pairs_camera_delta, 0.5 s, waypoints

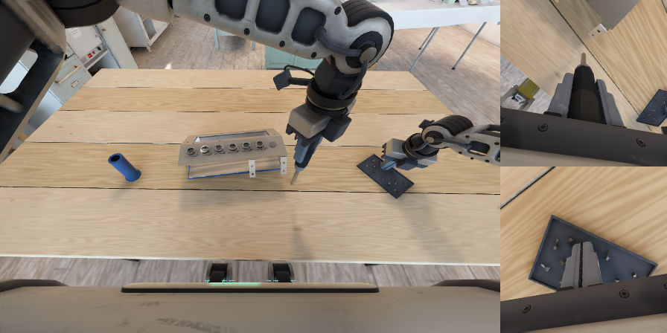R 461 -4 577, 9 36 93, 94 28 -20, 1. L 120 -31 371, 0 57 82, 80 -49 35, 28. Base. Head 0 55. Camera 488, 0 -57 -82

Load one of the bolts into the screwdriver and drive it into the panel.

R: position x=+0 y=-5 z=-7 rotation rx=-0.1 ry=+0.0 rz=+0.0 grip=-1 | L: position x=+0 y=+0 z=+0 grip=-28 | base forward=+0 left=+0 turn_left=+0.0
